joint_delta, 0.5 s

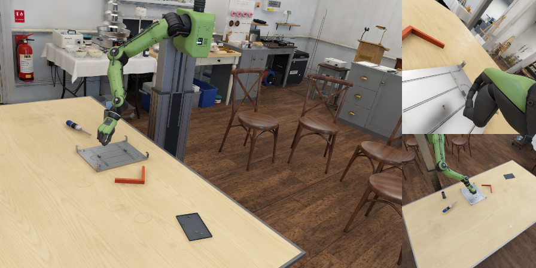R joints -32 50 80 -37 83, 250 -589 817, -4 -11 -99, 61 -79 6, 0, tips 18 39 106, 20 51 108, 7 44 65, -10 42 57. Torso joints 850. Base. Camera 1779 -1198 1657, -72 56 -40, 56 82 15

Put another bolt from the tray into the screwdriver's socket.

R460520496514555500t501503498i500497498m500500500r500499501 B496500459
